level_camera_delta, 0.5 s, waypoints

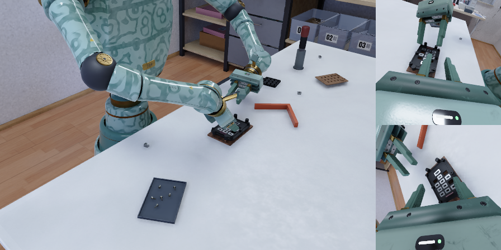R 133 621 971, 40 71 58, 47 39 -79, 72. L 159 602 1071, -54 32 -78, -82 0 57, 32. Base. Camera 1446, 0 55 83, 100 0 0

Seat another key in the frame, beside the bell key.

R502502487511474445500 L478530471494499505500 B500500500
